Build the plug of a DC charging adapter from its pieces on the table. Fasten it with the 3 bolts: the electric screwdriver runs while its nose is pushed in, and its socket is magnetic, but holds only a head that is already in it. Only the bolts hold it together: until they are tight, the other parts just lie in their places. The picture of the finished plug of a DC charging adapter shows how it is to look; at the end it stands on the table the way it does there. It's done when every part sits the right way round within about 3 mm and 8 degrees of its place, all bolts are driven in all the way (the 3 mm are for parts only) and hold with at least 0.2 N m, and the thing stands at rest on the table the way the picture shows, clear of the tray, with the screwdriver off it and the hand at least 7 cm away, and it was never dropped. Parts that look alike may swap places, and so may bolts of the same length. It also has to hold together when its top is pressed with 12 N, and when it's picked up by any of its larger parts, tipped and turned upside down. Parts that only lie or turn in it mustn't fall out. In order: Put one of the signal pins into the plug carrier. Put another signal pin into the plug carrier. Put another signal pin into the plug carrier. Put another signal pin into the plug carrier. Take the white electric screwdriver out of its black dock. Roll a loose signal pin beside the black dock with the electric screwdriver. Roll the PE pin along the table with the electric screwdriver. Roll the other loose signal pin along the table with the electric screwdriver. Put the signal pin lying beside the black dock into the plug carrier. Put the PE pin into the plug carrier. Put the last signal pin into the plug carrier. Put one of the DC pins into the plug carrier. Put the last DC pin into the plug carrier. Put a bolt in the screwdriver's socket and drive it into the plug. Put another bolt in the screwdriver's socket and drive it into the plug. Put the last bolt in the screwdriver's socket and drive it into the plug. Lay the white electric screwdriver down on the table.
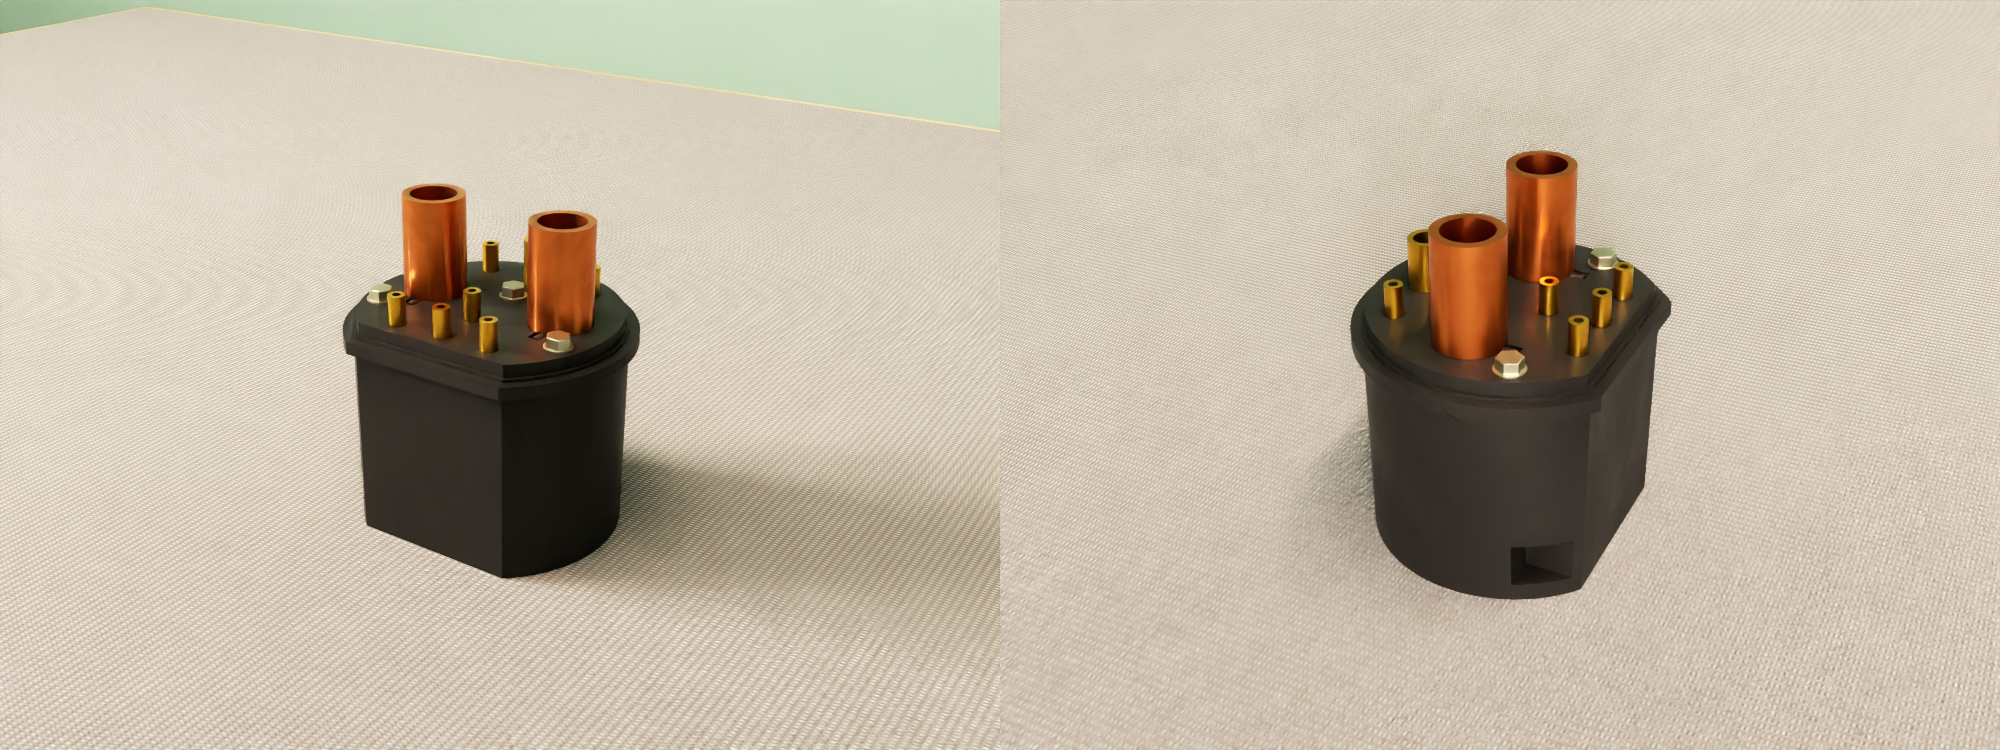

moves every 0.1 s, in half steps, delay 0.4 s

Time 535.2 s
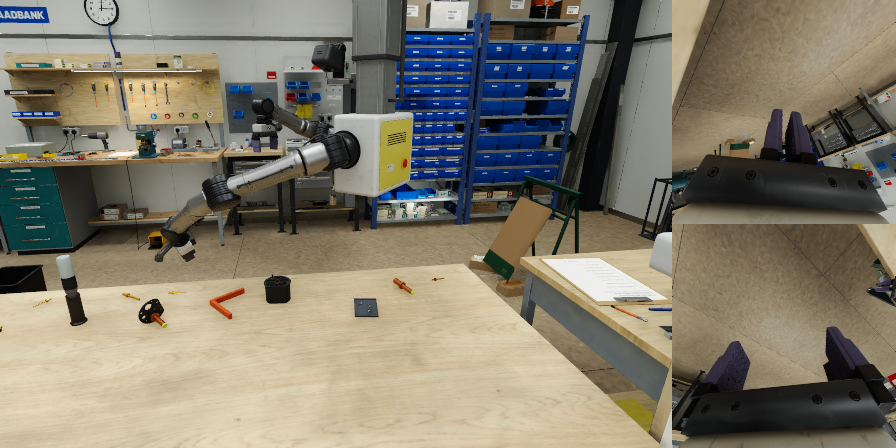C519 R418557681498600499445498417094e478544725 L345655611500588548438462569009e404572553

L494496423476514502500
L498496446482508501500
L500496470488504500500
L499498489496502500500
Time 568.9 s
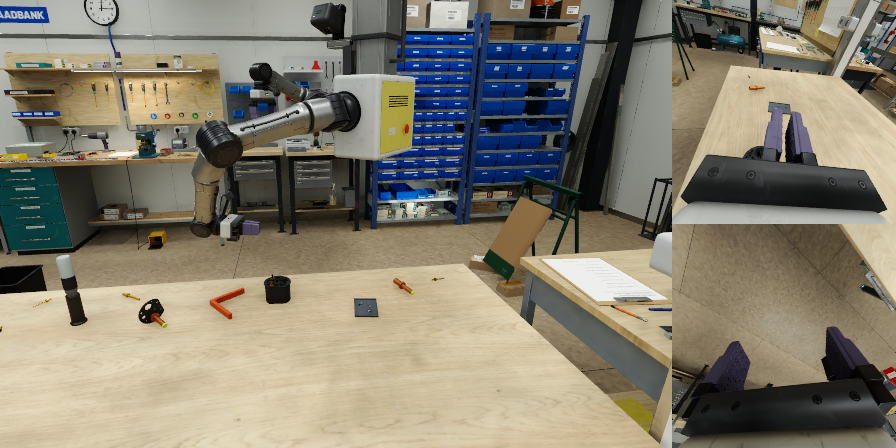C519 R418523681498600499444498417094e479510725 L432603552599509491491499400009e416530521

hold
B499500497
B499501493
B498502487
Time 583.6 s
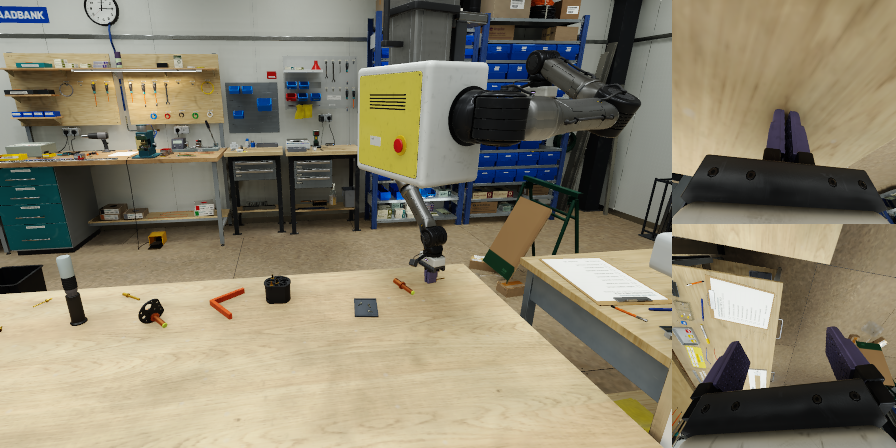C519 R658523577500600502455498589094e667510503 L586670589499600502458498591004e556566638

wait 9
L500494500
L500482500
L495464498
L484442493497504504500
L466434485496508509500e497462527
L437446473493514520500
L413458464491518525500
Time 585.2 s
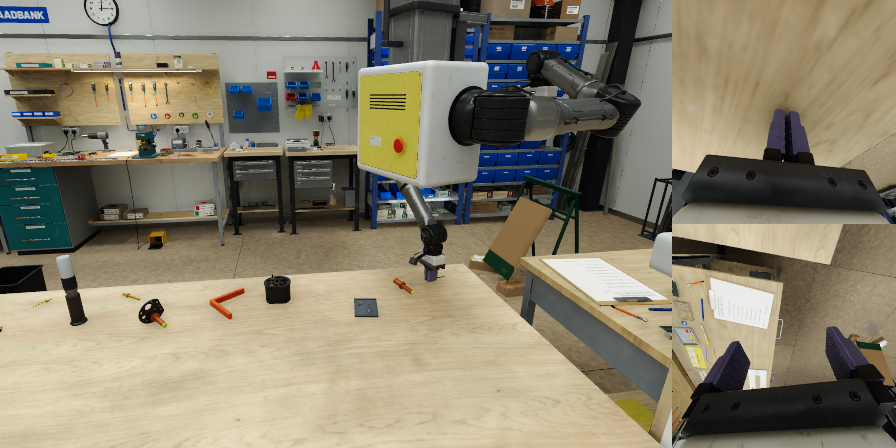C519 R658523577500600502455498589094e667510503 L586667589499600502458498591004e556565638

L405462461491522528500e482494508
L403462462491522528500e472504504
L406462463493522529500
L408464462493522529500e486514496
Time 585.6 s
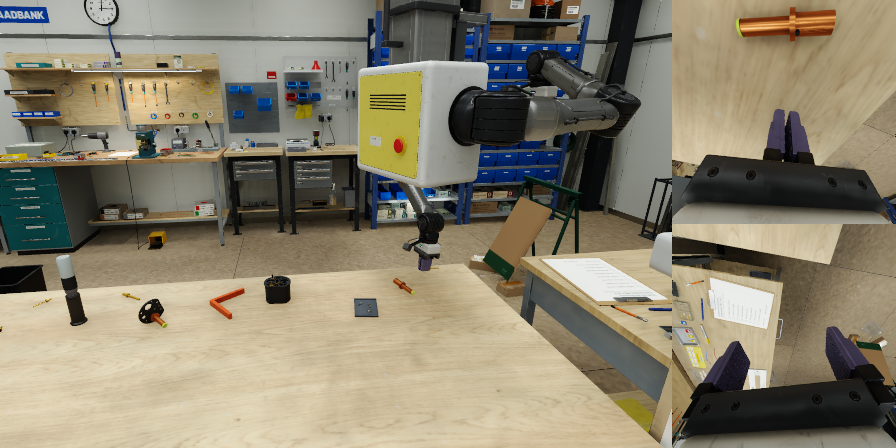C519 R658523577500600502455498589094e667511503 L576655585490599499466497594004e555558644

L411464463495520528500e477522492
L407464465496520530500
L405466466499522531500e487528484
L408470467499522531500e480538477
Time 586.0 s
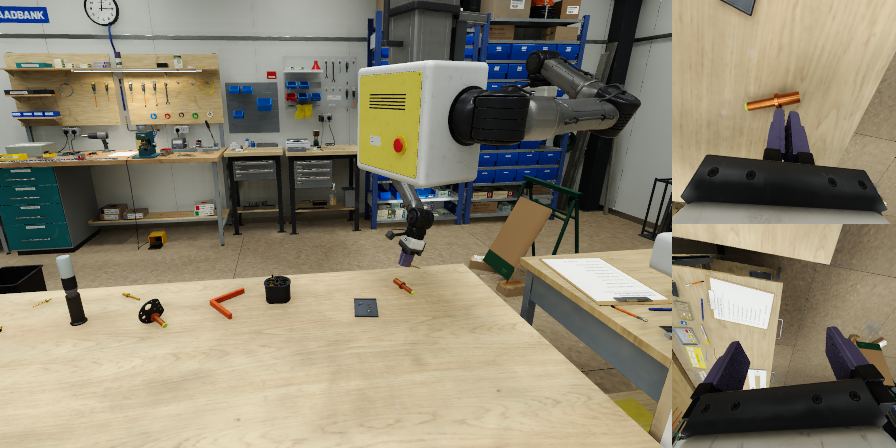C519 R658523577500600502455498589094e667510503 L555647577469595497482497598004e550558645

L407472465499522531500
L407472465500522530500
L408476467503522530500e480552461
L405480466505522529500
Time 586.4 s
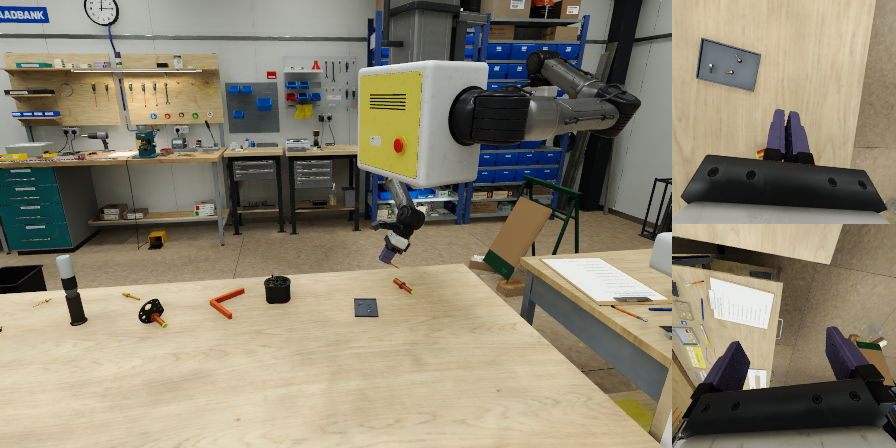C519 R658523577500600502455498589094e667510503 L535639570449586502498497600004e547563643

L402484463506522531500e481558446
L407486465506524531500
L407488465508524530500
L405490466509522529500
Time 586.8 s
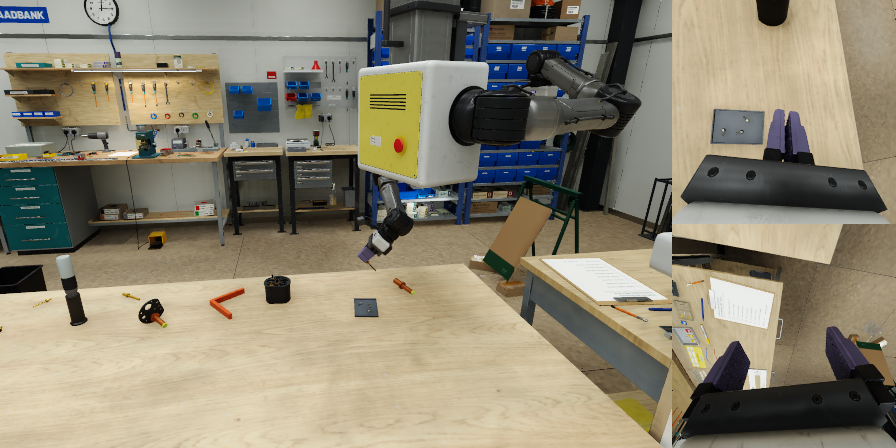C519 R658523577500600502455498589094e666510503 L515634562432572512515498599004e544573636

L406494468511522528500
L405496469511522528500
L407498465511522528500
L409498464513522527500
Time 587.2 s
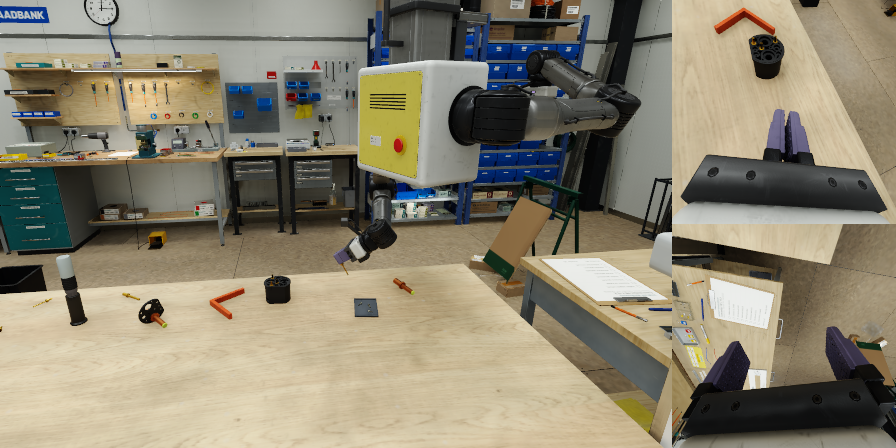C519 R658523577500600502455498589094e667510503 L494631555421555529533498594004e540585623

L408500462515522526500e444536412
L409500464515522523500
L414498465514520522500
L433498474512516518500
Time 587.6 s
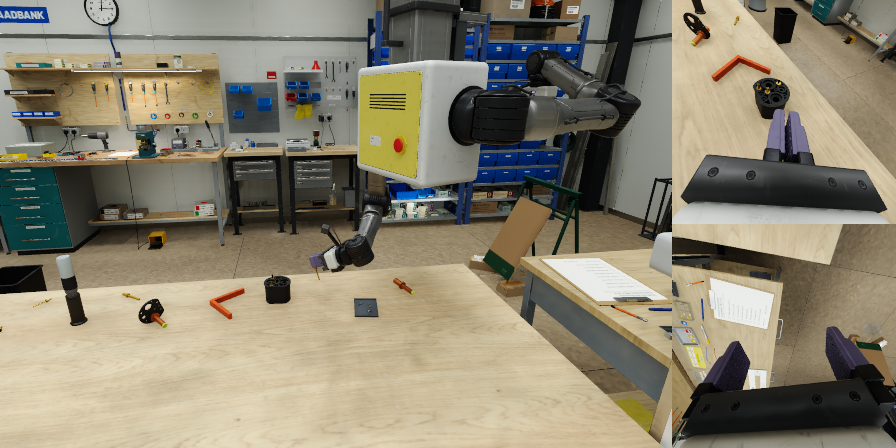C519 R658523577500600502455498589094e667510503 L473631548418534547549498587004e533596606

L455498484510510513500
L473498492506506506500
L489500497
hold
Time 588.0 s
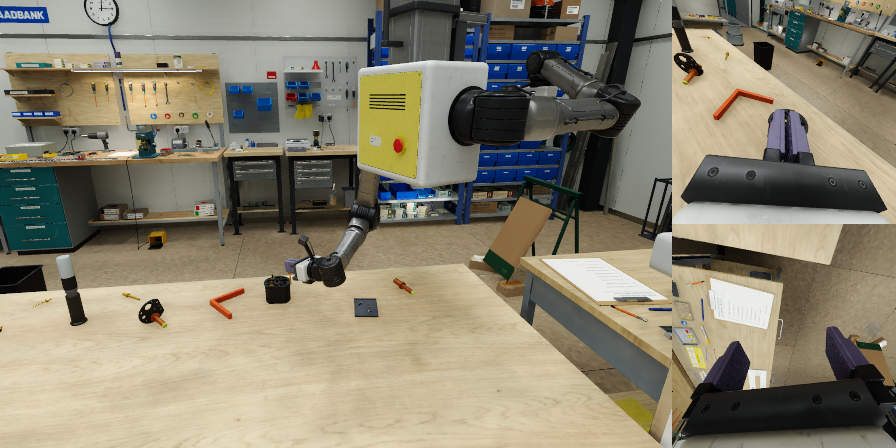C519 R658523577500600502455498589094e667510503 L454631540423513562563498578004e521603587

hold
hold
hold
hold
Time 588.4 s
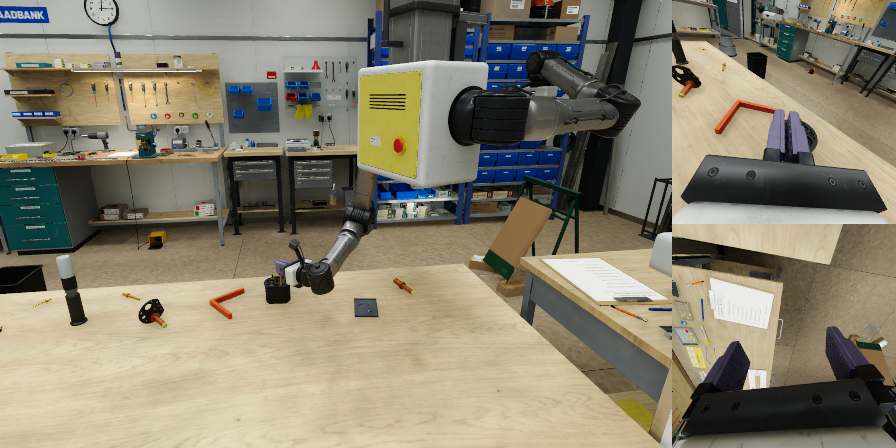C519 R658523577500600502455498589094e667510503 L449631538425508566566498575004e516603580

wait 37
L497502506
L493506516
L487512530501500502500
L482514542
L479514548
L478514547
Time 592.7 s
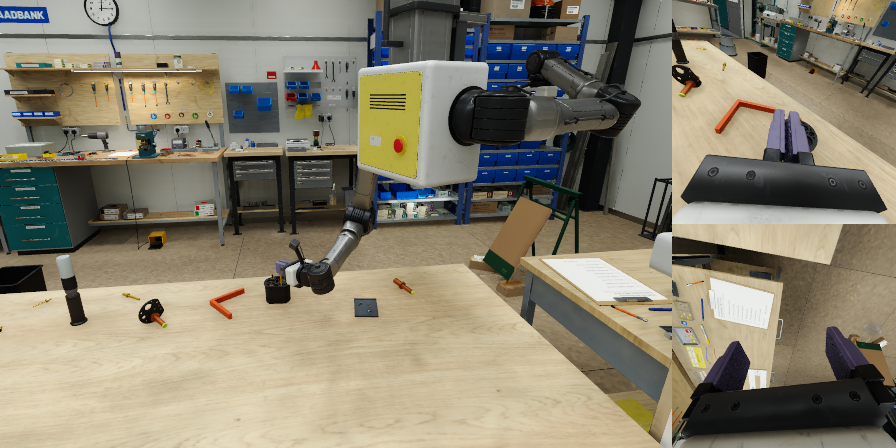C519 R658523577500600502455498589094e667510503 L449631539425508566566498575004e516603581

L483516535
L491516517
L497516506e489498501
L499514503
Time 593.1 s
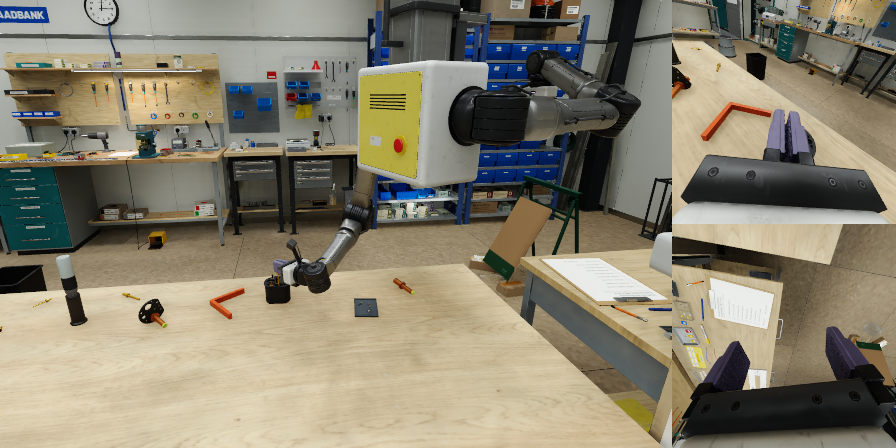C519 R658523577500600502455498589094e667510503 L445633547425507566566498575004e515602586

L499510503e489498501
hold
hold
hold
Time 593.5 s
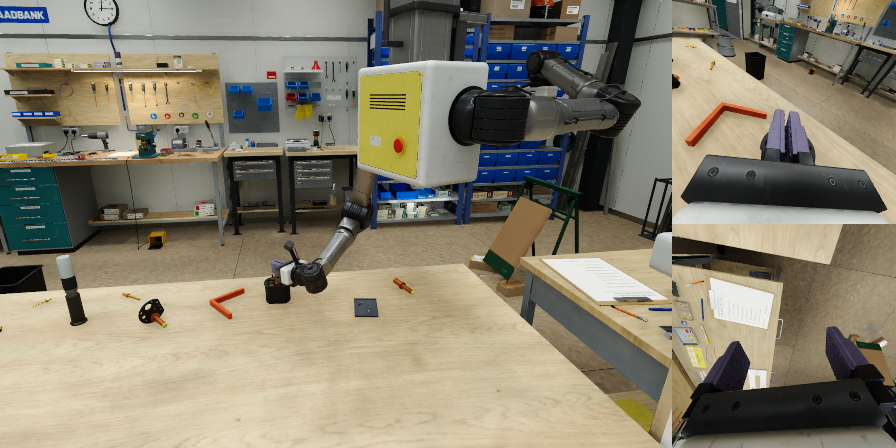C519 R658523577500600502455498589094e667510503 L443637552425507566566499575004e514601588

hold
hold
hold
hold
hold
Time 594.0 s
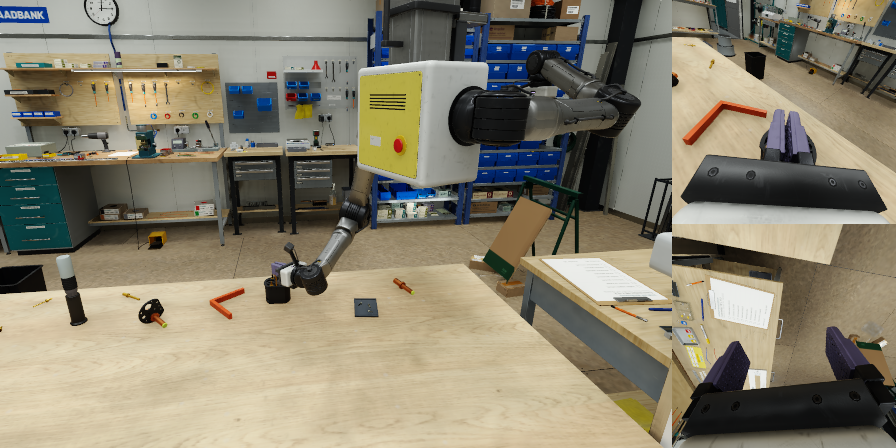C519 R658523577500600502455498589094e667510503 L443638552425507566566498575004e513601589

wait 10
L500502500
L500506500
L500508500
L500510500
L502510499
L502510499
L500510500
L500510500
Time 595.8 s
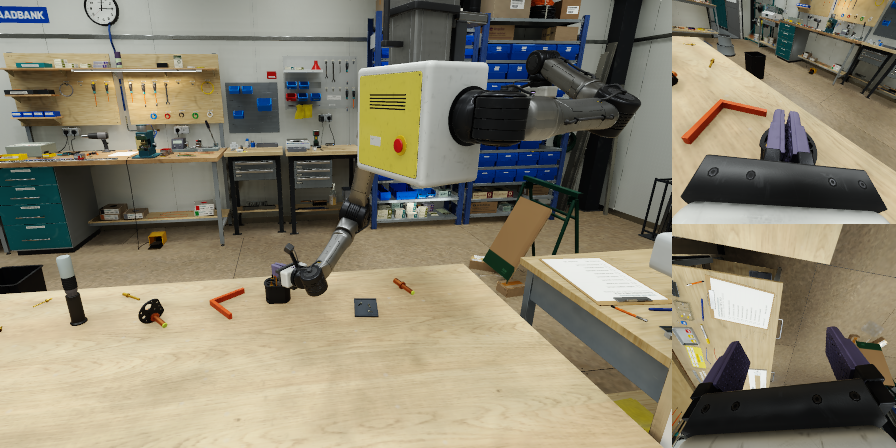C519 R658523577500600502455498589094e667510503 L443639552425507566566498575004e513601588

L500510500
L500510500
L499510498
L499510498e486498496
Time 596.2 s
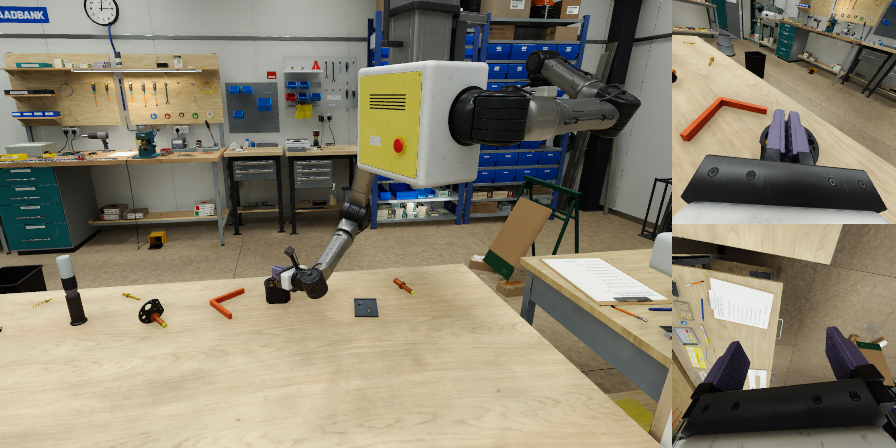C519 R658523577500600502455498589094e667510503 L443642552425507566566498575004e513601587

L500512500
L500510500e486498499
L500510500
L498510501
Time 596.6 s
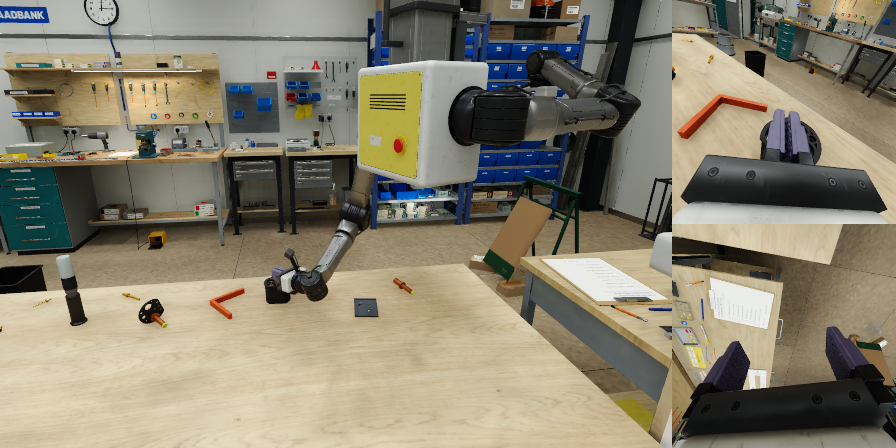C519 R658523577500600502455498589094e667510503 L443644552425507566566498575004e513602586

L500510500
L500510500501500502500
L500508500
hold
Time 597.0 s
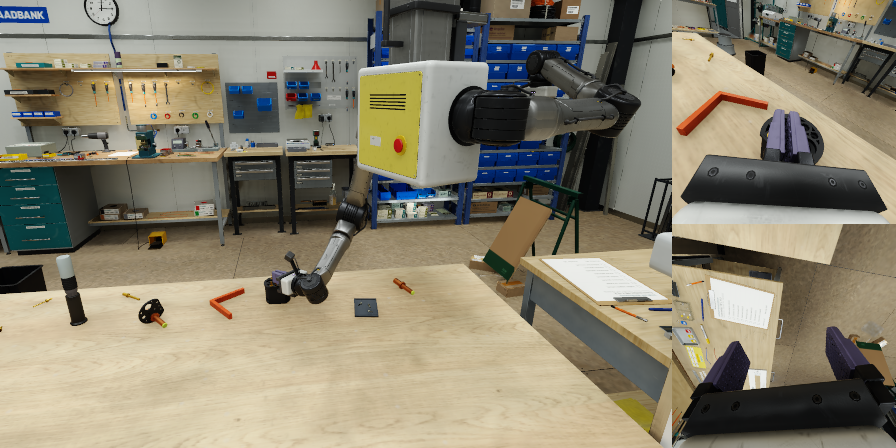C519 R658523577500600502455498589094e667511503 L443646552425507566566498575004e510601585

L500504500
L500504500
hold
hold
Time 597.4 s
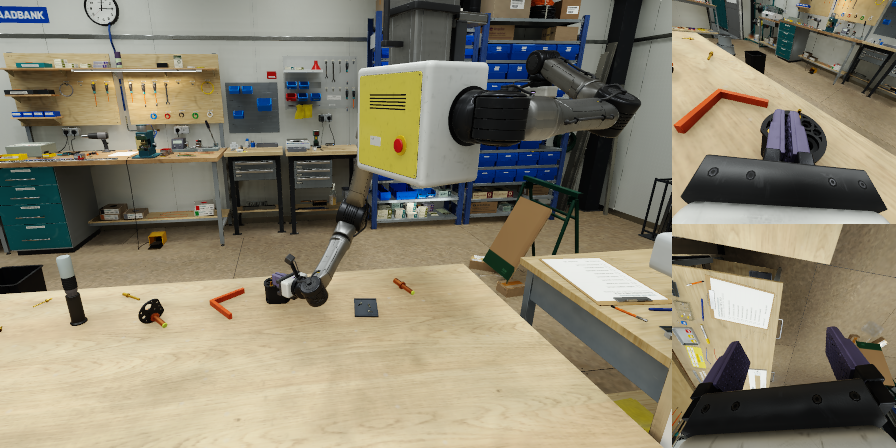C519 R658523577500600502455498589094e667510503 L443648552425506566566499575004e510602584

hold
hold
hold
L500500500500500500514
L500500500500500500505
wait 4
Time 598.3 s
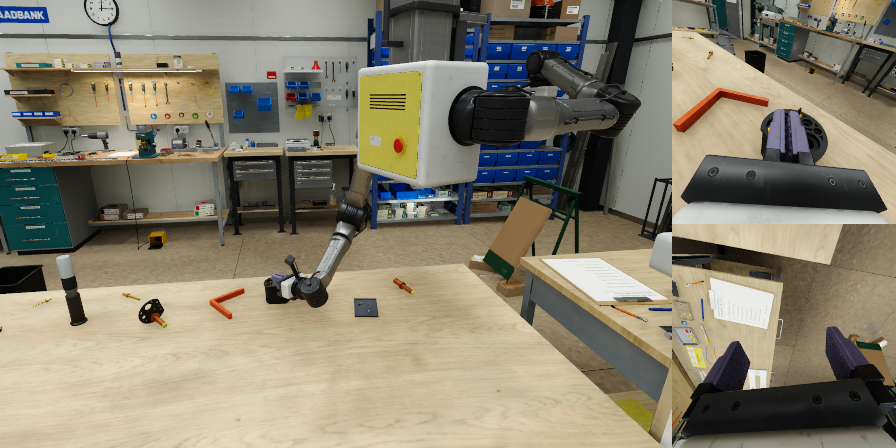C519 R658523577500600502455498589094e667510503 L443649552425506566566499575004e510602584

hold
hold
hold
hold
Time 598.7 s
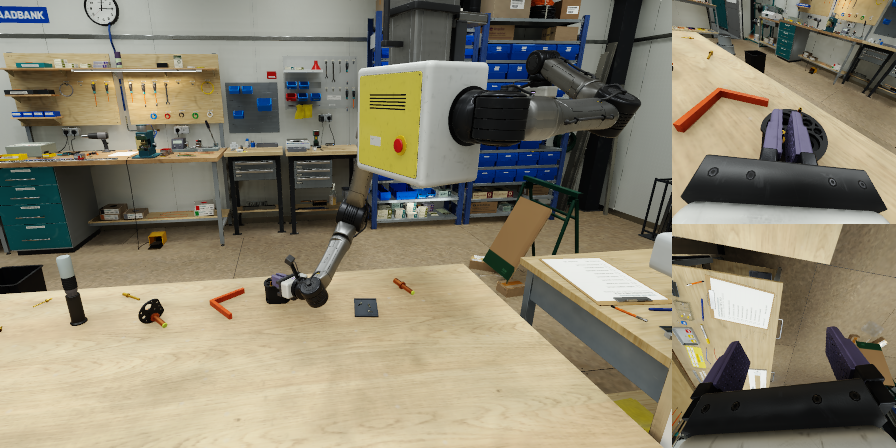C519 R658523577500600502455498589094e667510503 L443649552425506566566499575009e510602584

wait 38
L500490500
L502476499
L510464494
L522454486
L541448484500494500500
L559446490500488500500
L568448515499480498500e525482573
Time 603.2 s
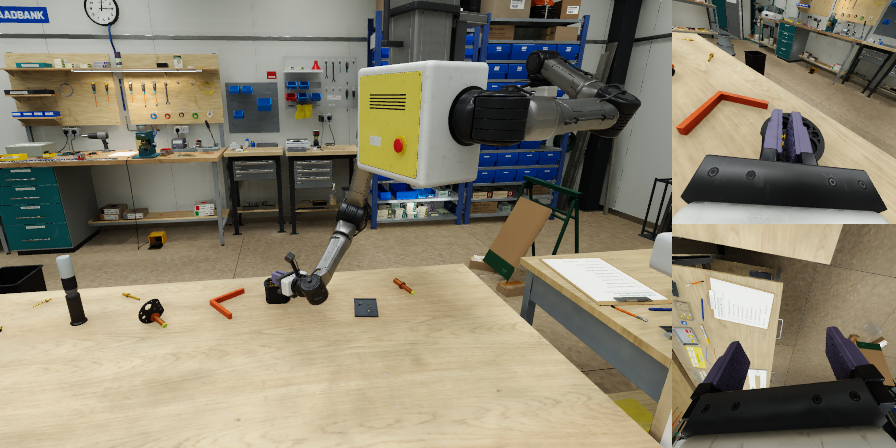C519 R658523577500600502455498589094e667510503 L443645552425506566566499575009e510601585

L565448535499476498500
L562448546499472498500
L565448546498472497500
L567446545498472497500
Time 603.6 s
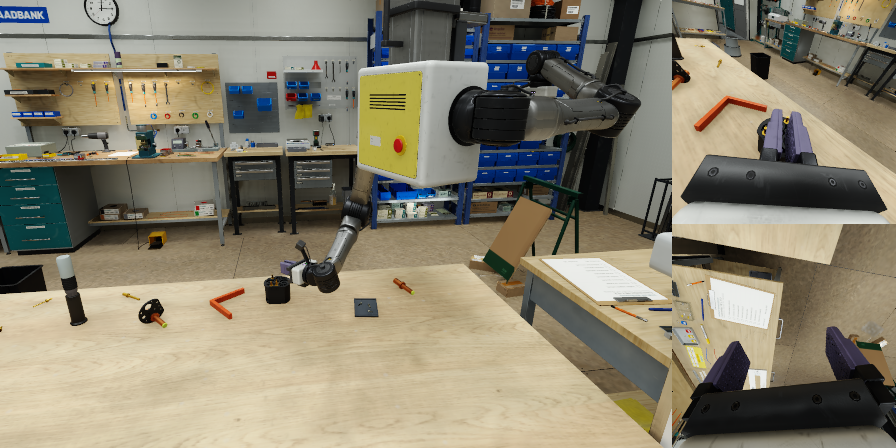C519 R658523577500600502455498589094e667510503 L453634549421507561561499579009e514600592

L566446544501472497500
L565444542501472497500
L566444541499472498500
L565444542499472498500
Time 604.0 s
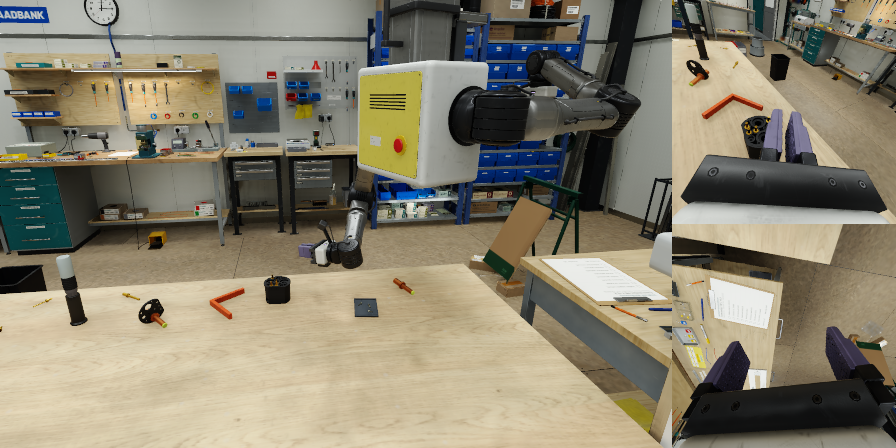C519 R658523577500600502455498589094e667510503 L468623558411511543544499590009e519592613

L563444543501470497500
L565442542500470496500
L567442543500472496500
L569444542499472498500
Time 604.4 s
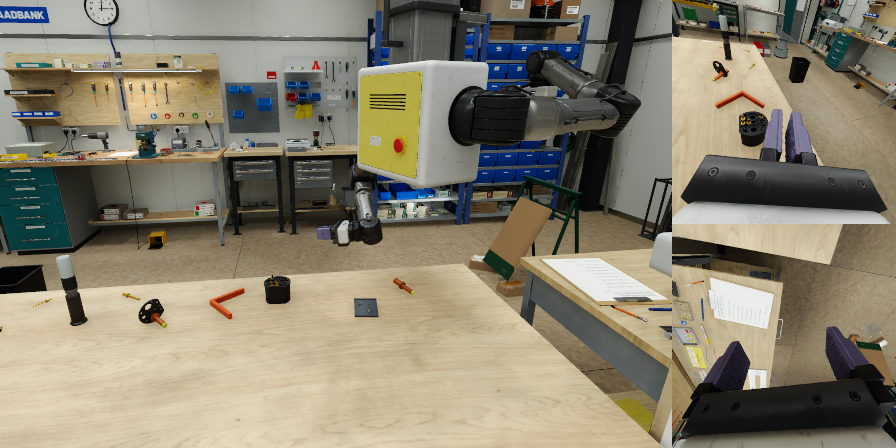C519 R658523577500600502455498589094e667510503 L482611567404513524524499597009e522578632

L568446540499472498500
L568446540501472497500
L566446541501472497500
L567446543501472497500
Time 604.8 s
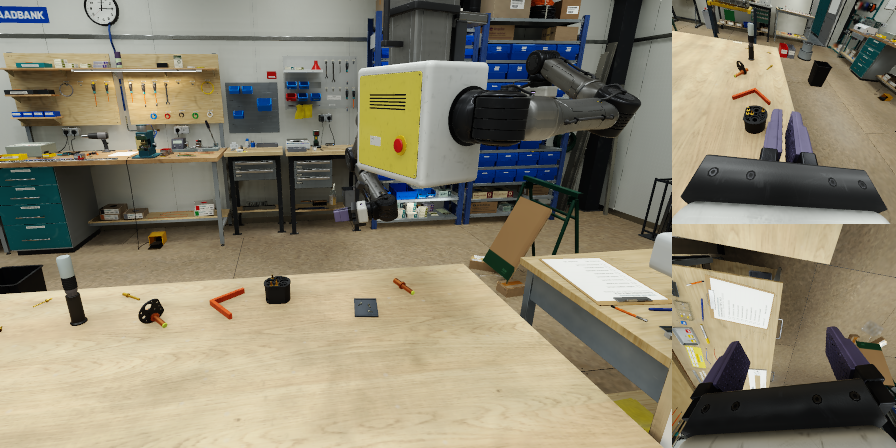C519 R658523577500600502455498589094e667510503 L496598576401517503502498600009e519560646

L569444542501470497500
L570444543501470497500
L568446544501472497500
L570446543503472496500
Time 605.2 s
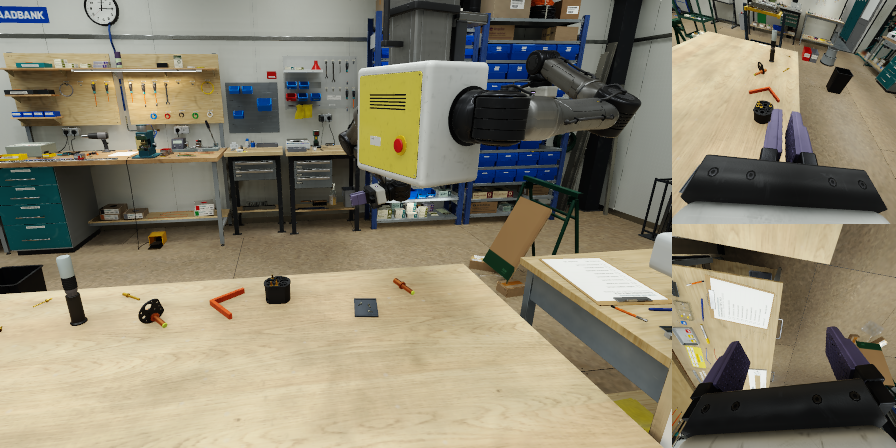C519 R658523577500600502455498589094e667510503 L511586585403519482482499598009e514543653

L573448544503470496500
L573450544502470495500
L575452543503468494500
L578454541507466492500
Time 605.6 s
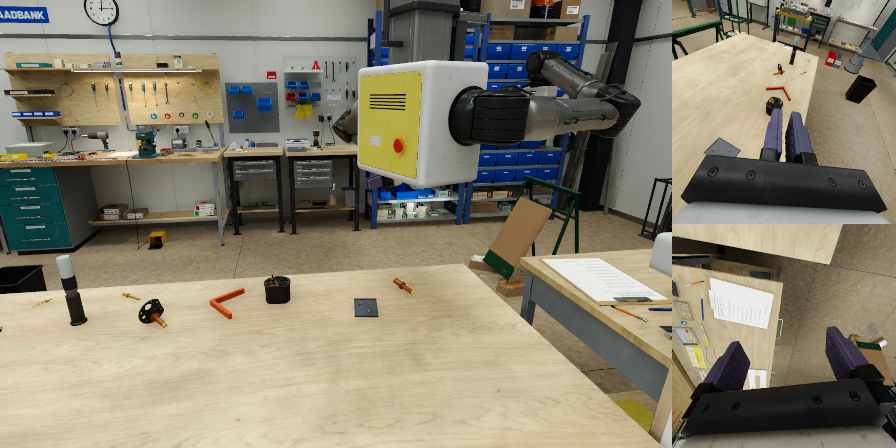C519 R658523577500600502455498589094e667510503 L526574594410522463461498592009e508530656

L578456541509466491500
L579460538510466490500
L577466535512466489500
L574472534514466488500
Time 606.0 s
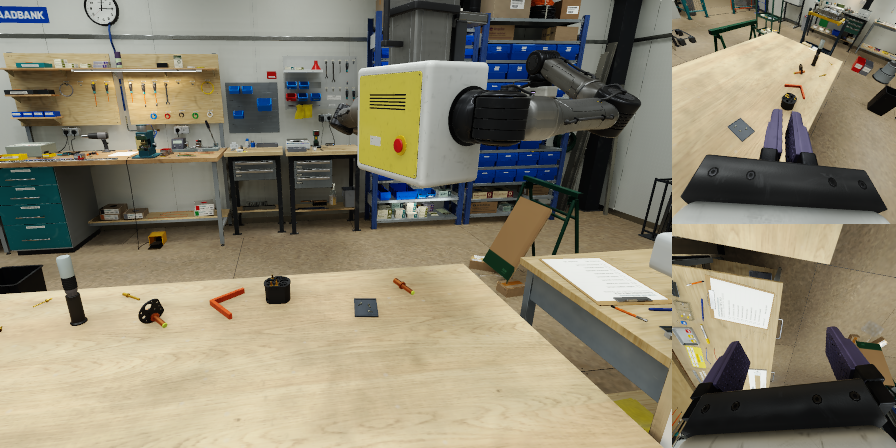C519 R658523577500600502455498589094e667510503 L542564603422528444441498581009e505523656

L571476533516468488500
L570480532517468490500e514486504
L571482529517468490500
L568484531519468489500
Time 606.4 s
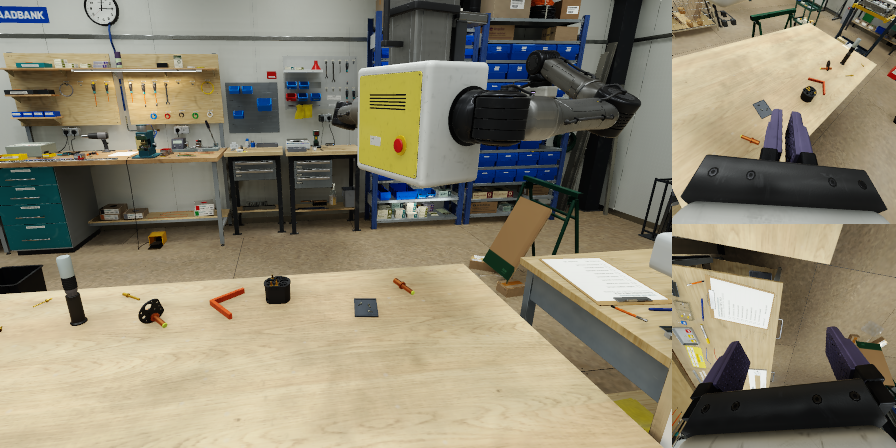C519 R658523577500600502455498589094e667510503 L558555611441539429423498564009e506520657

L565486530520468491500
L562488529521468493500
L562490529522470495500
L561490528524470494500
